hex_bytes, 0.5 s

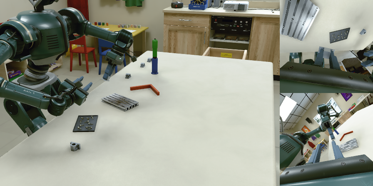R -240 469 1216, 36 -9 93, 82 50 -27, 36. L -165 502 1376, -43 87 -22, -28 -36 -89, 19. Base. Camera 682, 0 39 92, 100 1 0

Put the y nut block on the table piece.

8157F5711800800800AD493B4E8933B219BEAB1FFF800800800
